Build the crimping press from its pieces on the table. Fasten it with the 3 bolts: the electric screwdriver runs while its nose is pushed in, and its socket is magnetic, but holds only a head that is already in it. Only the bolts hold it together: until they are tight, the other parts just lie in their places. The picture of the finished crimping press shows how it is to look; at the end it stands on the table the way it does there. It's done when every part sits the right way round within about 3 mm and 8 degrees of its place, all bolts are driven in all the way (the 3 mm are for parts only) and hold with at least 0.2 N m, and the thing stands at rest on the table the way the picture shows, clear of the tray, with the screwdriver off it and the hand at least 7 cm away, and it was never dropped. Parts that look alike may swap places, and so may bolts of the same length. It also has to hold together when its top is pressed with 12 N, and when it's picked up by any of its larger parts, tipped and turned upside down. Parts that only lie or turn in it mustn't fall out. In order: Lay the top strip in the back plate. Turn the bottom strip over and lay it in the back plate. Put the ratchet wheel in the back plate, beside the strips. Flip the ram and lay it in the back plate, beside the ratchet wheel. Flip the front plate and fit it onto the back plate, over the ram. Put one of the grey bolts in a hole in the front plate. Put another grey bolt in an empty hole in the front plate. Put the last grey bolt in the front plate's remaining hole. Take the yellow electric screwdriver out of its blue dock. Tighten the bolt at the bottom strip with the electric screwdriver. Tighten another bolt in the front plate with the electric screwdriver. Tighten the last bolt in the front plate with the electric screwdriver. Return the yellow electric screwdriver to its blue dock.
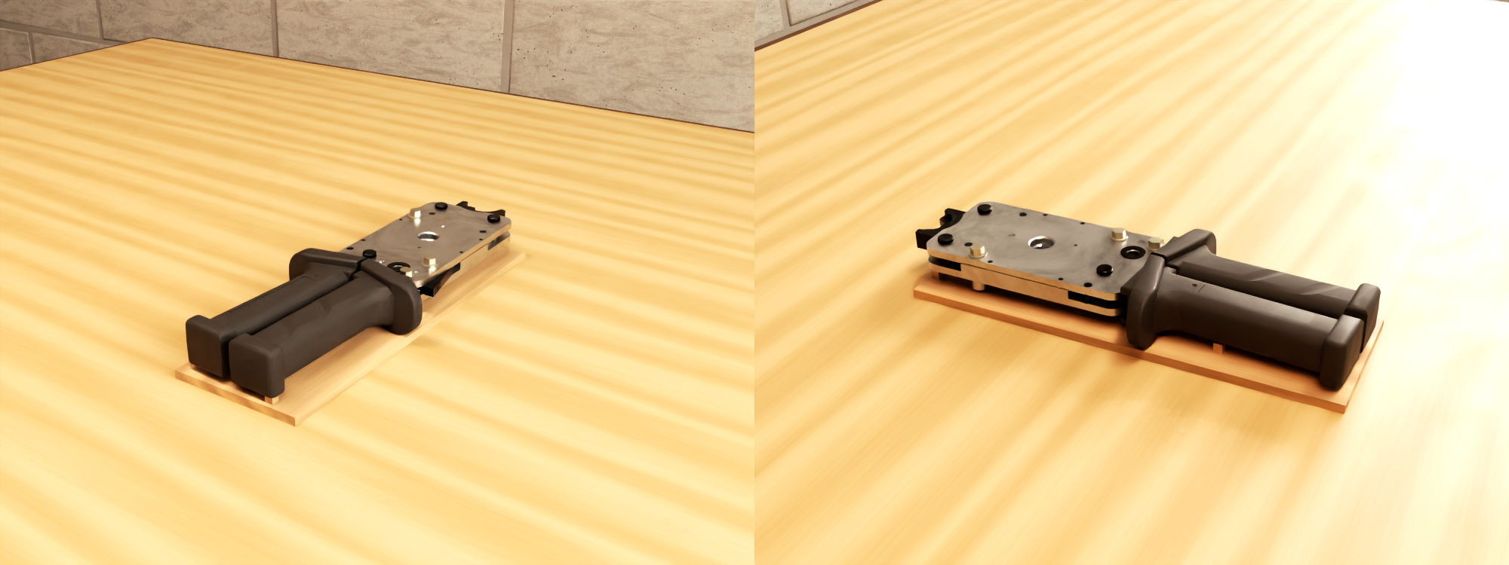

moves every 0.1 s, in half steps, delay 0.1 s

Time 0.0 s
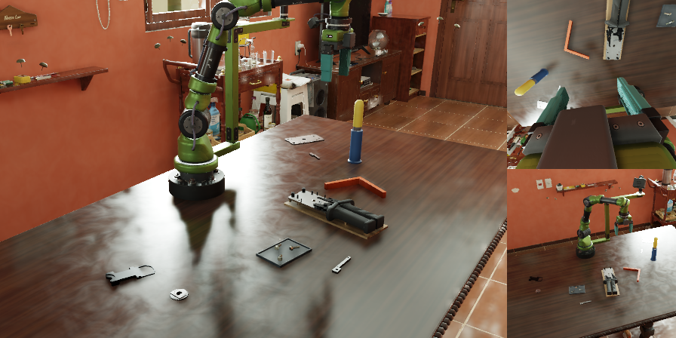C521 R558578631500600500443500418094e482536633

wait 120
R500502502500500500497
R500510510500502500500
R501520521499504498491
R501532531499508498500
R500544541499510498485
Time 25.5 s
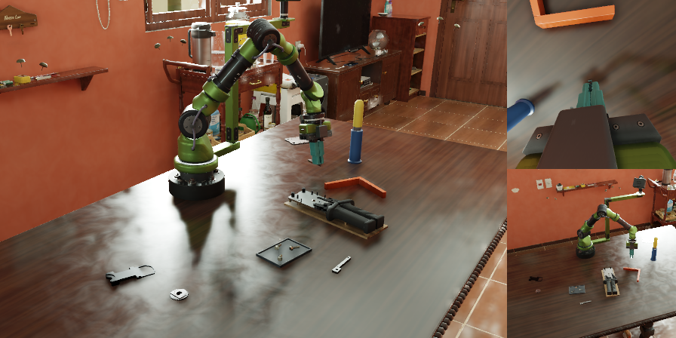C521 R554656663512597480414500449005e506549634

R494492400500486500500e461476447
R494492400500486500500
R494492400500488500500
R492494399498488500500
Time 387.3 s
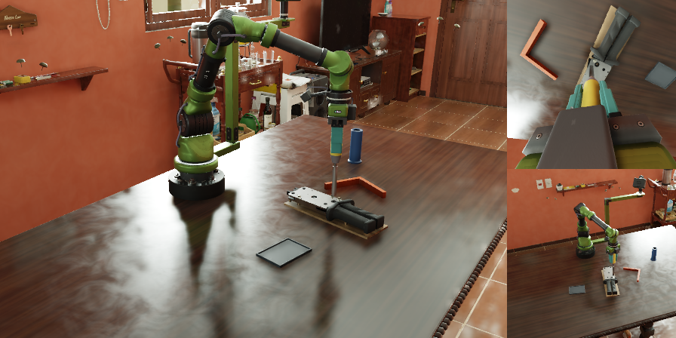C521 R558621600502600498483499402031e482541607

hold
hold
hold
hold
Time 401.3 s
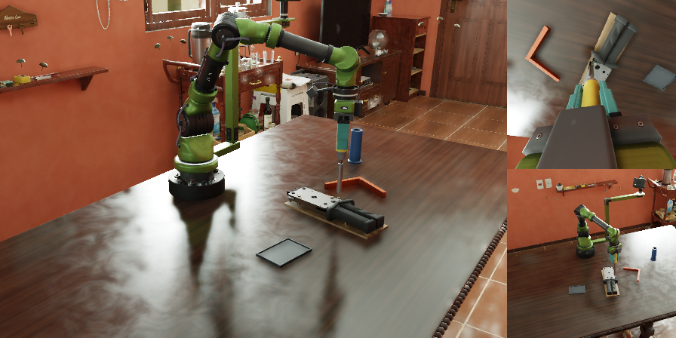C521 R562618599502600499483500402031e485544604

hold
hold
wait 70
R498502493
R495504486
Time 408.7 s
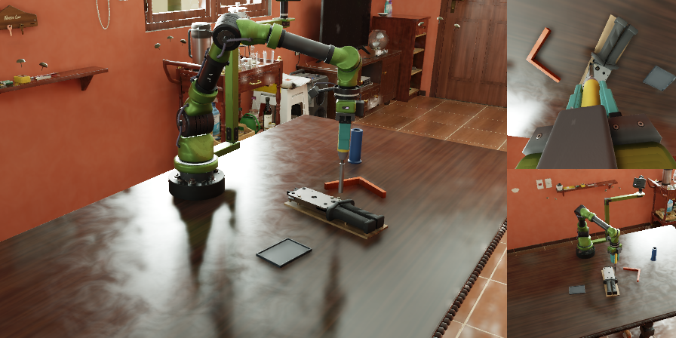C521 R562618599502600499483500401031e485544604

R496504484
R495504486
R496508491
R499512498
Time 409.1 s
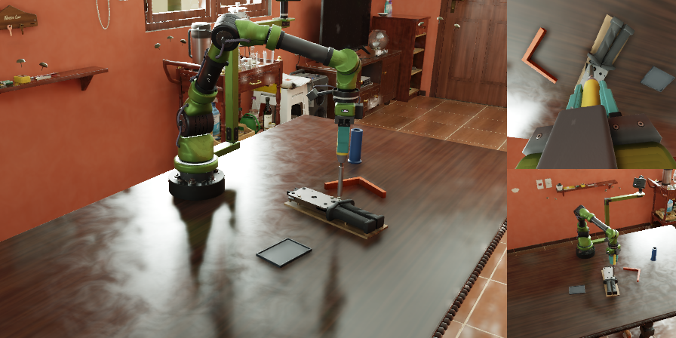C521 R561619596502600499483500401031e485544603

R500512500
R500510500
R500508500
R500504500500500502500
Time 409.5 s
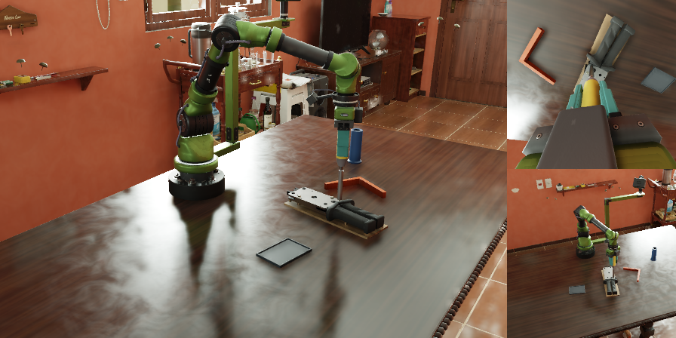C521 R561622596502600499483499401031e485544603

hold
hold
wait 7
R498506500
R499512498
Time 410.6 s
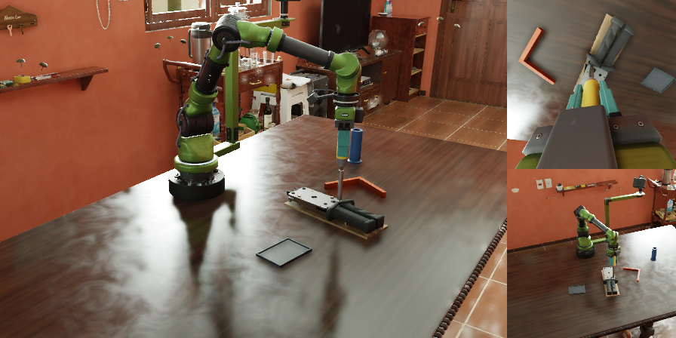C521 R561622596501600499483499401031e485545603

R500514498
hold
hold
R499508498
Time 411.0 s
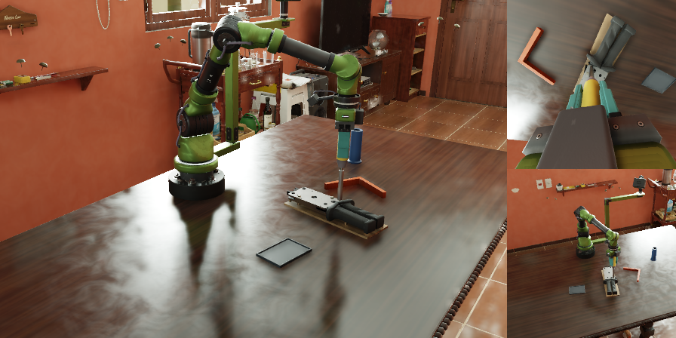C521 R561623596501600499483499401031e486545602

hold
R499510498
hold
hold
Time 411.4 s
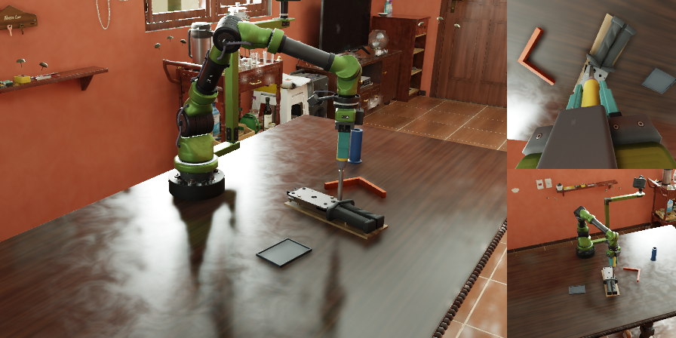C521 R561623596501600499483500401031e486545602

hold
R499510498
hold
hold
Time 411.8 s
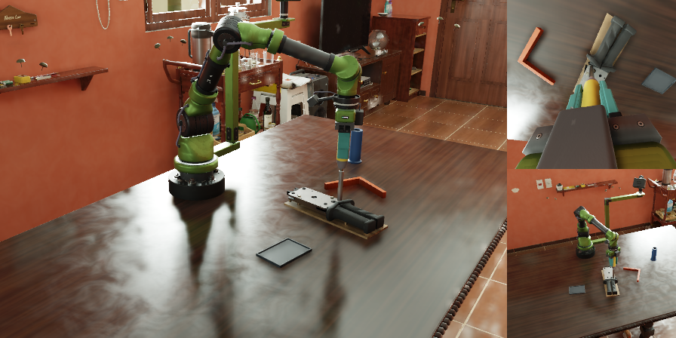C521 R561623596501600500483500401031e486545602

hold
R497510497
hold
R499510498
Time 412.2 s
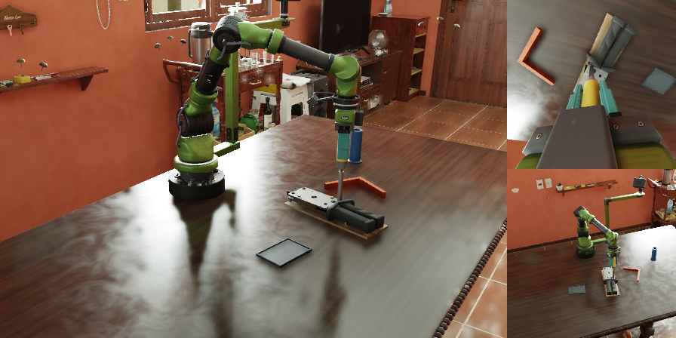C521 R561623595502600500483500401031e486545602

hold
R498510500
hold
hold
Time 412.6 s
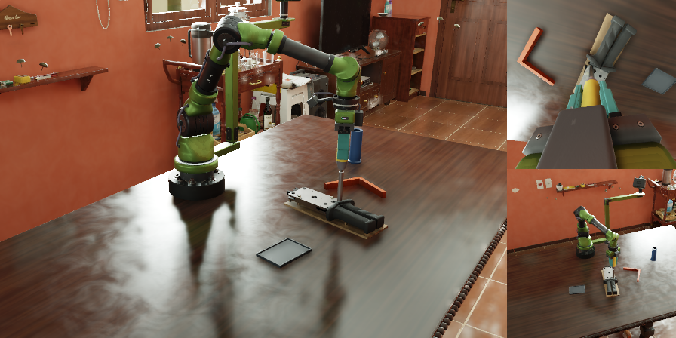C521 R561624596501600499483500401031e486545602

hold
hold
hold
hold
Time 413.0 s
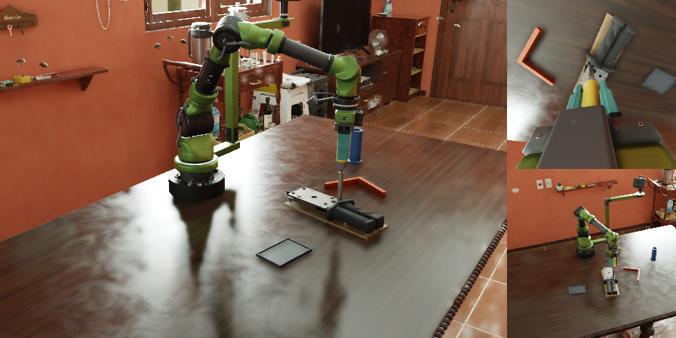C521 R561624596501600499483500401031e486545602

hold
hold
hold
hold
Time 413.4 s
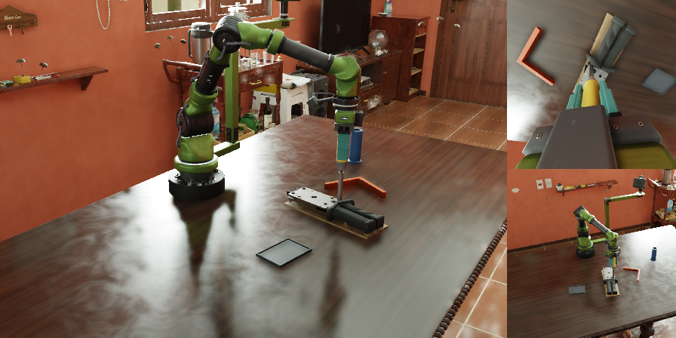C521 R561624596501600499483500401031e486545602

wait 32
R499502498
R499496498
R499492498
R500488498
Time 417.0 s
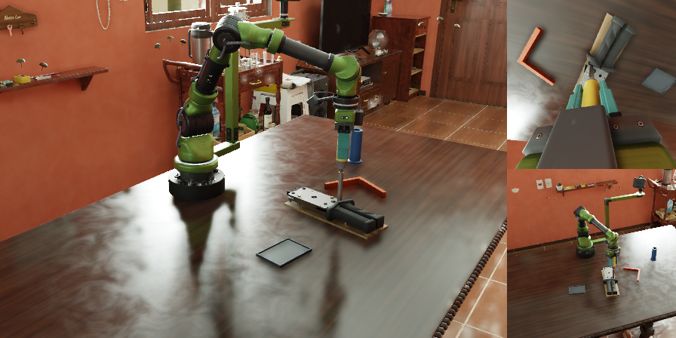C521 R561623596501600499483500401031e486545602

R500474498
R500464498
R502474500
hold
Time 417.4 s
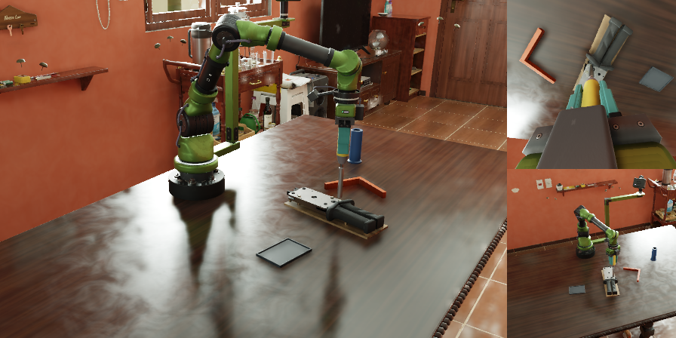C521 R561618595501600499483499401031e485544604

hold
hold
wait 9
R500492502
R499482504
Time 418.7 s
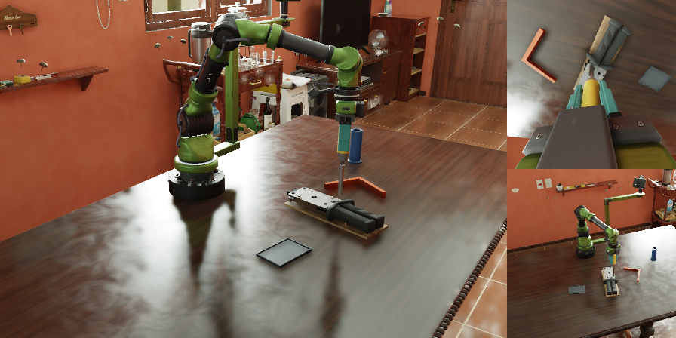C521 R561617595501600499483499402031e485544604

R504480517500500498500
R511486540500498498500
R514488561500498498500
R514486578503498497500
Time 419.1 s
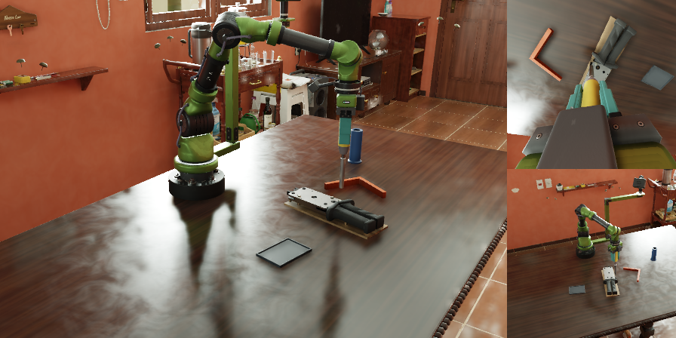C521 R563614603502600499484500401031e485543607

R517484589503498497500
R522482596501498496500
R523482598501498496500e519502517
R523484598503498495500
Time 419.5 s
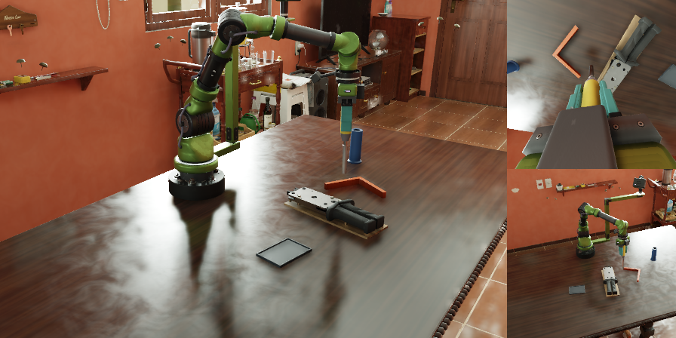C521 R567611621505600500485501401031e487542612

R524486596503498495500
R524484596503496495500
R524486596
R524486596501498496500
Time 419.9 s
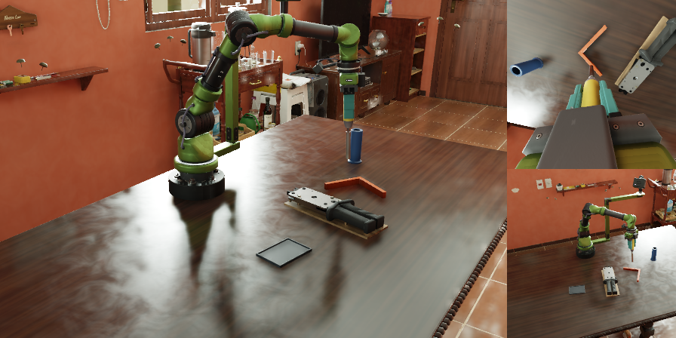C521 R572608643508600502487503401031e493543616

R524484596501498494500
R524482596503498495500
R524482596503498497500
R523482598503496497500
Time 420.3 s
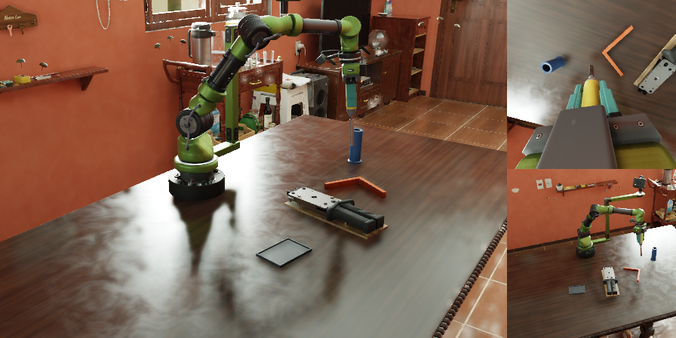C521 R577604664511599504489505401031e501546624

R524484596503496495500
R523486592501498494500
R520488579501498496500
R515488565503498497500
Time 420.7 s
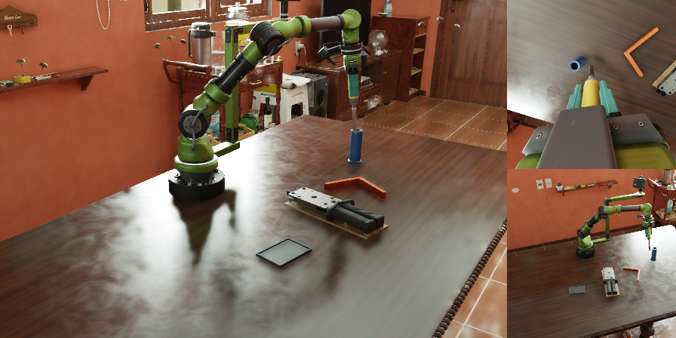C521 R582601685514599505491506401031e510552636

R510490550
R507492537
R504494524500498498500
R502498509
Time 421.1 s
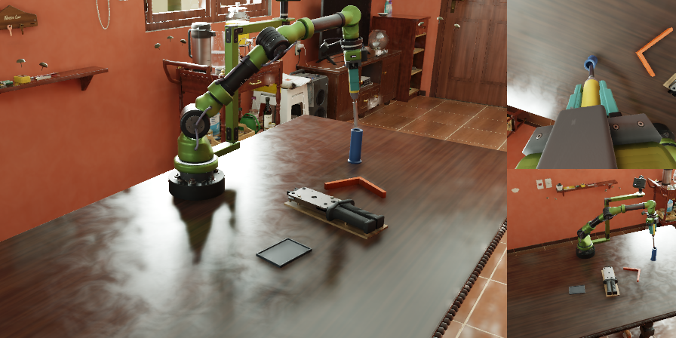C521 R584600695515599506492508401031e514557645

hold
hold
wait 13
R502502500
R504510501500500502500
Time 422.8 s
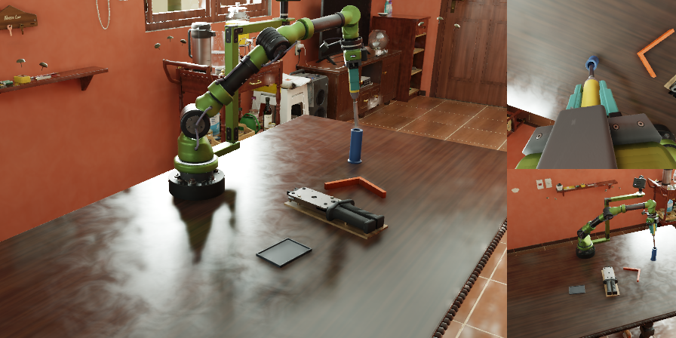C521 R585600696516599506492508401031e514557646

R506516501e512514501
R505516503498500501500
R506516501498502501500
R506516501499500504500
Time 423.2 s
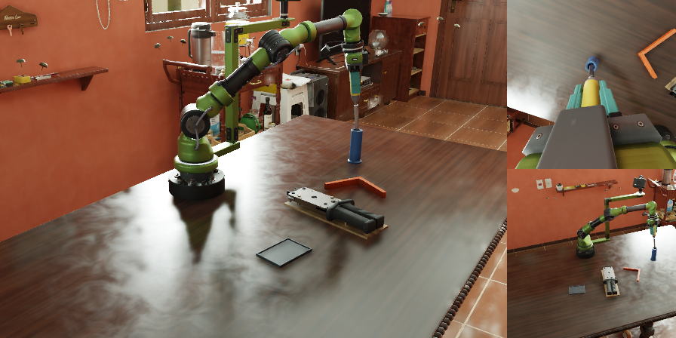C521 R586603696514599505492506401031e517560647

R506520501499500504500
R505526503499500504500
R507532504497500505500
R509542504496500507500
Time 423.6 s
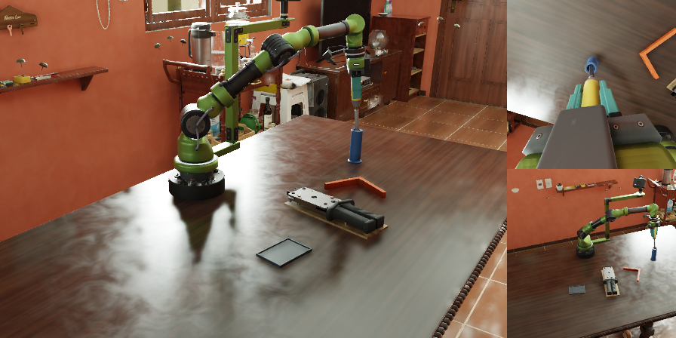C521 R587607697512599505492506401031e519562648

R509548506496500507500
R509550506496500507500
R509548504496500507500
R505542503496500507500
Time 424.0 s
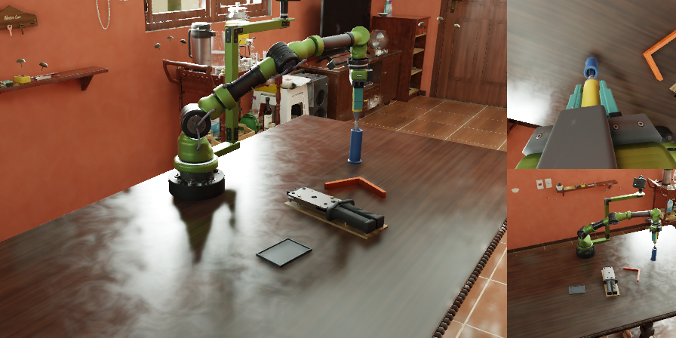C521 R589618698506600501491502400031e523569652

R504536501
R502530500500500502500
R500526500
R500522500
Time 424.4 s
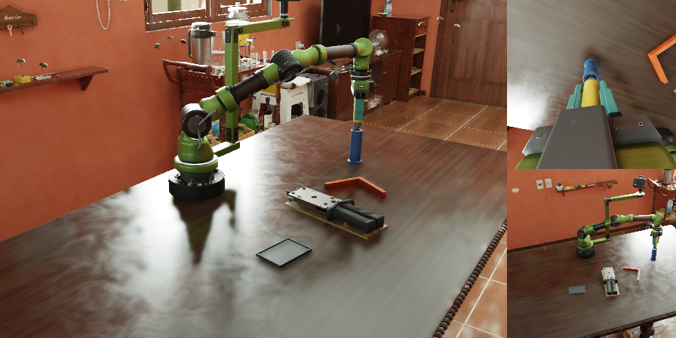C521 R590626698502600500491500400031e525574654

R500514500
hold
hold
hold
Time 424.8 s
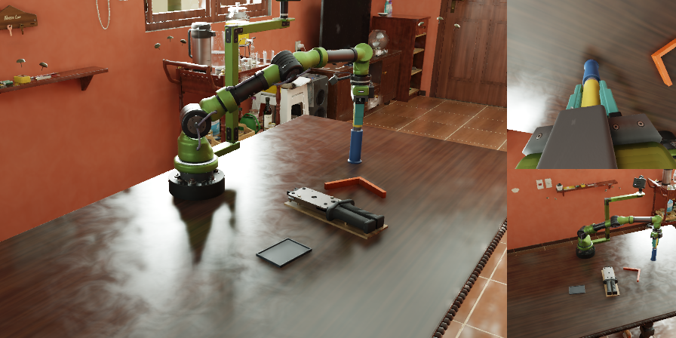C521 R590630698502600500491500400031e525575653

hold
R500500500500500502521
hold
R498500500500500500500
hold
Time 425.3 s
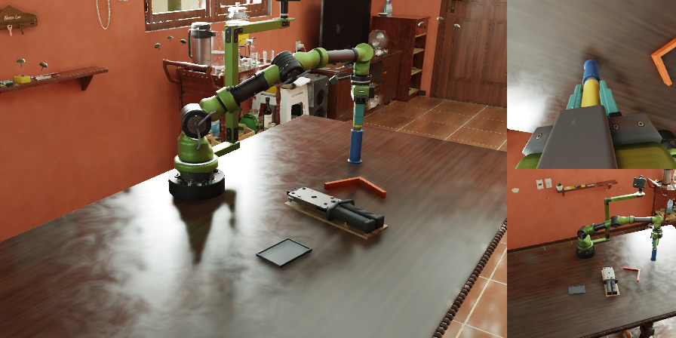C521 R590630698502600500491500400031e525575653

hold
hold
R500498500
R502488500500500498500
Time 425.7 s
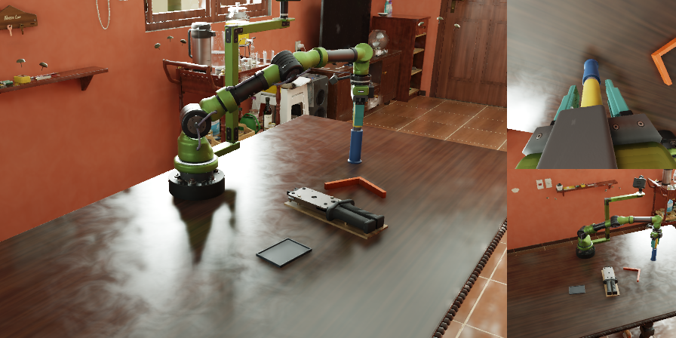C521 R590630698502600500491500400052e525575653

R502476500501500496500
R500464500504500493500
R500454502504500491500
R501442502504500491500
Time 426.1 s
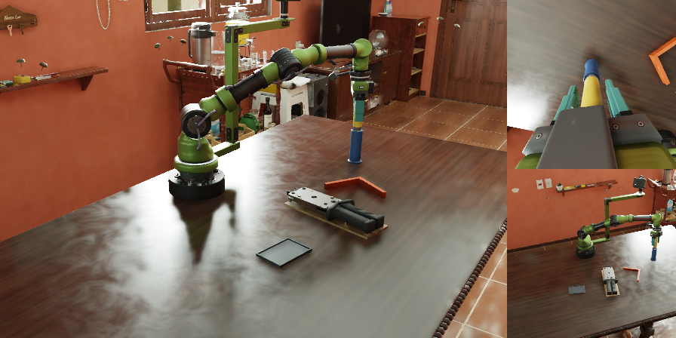C521 R590625698505600501491502400052e524572652

R501436504505500489500e487478493
R501440502505500489500
R502450500504500493500
R502462500503500495500
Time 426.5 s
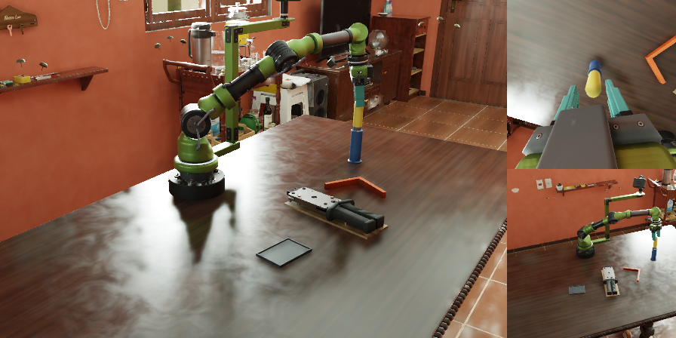C521 R590612699513599505492506401052e521566650

R500476500503500497500
R500488500
hold
R500502500
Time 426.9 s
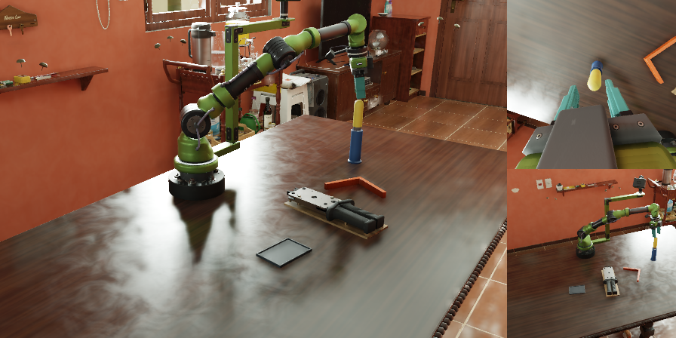C521 R590606699516599507492508401052e520565651

hold
hold
hold
hold
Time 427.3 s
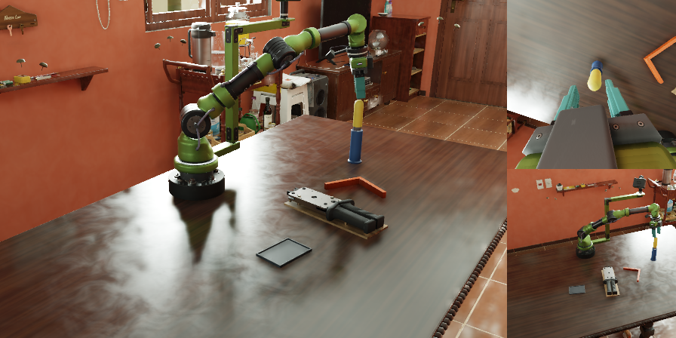C521 R590606699516599506492508401052e520565650

hold
hold
hold
hold
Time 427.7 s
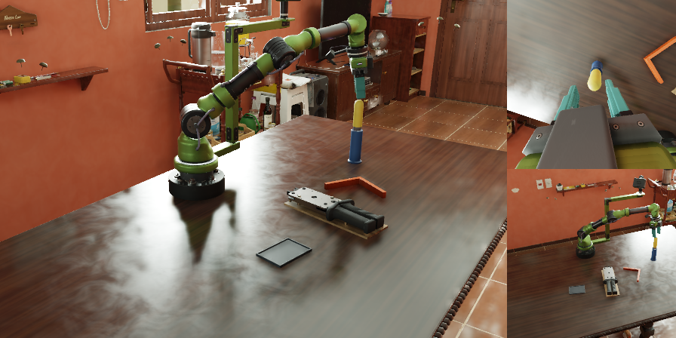C521 R590606699516599506492508401052e520565650

hold
hold
hold
hold
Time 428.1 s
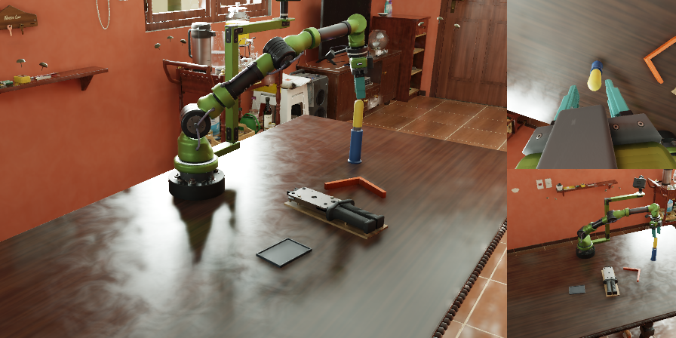C521 R590606699516599506492508401052e520565650

done
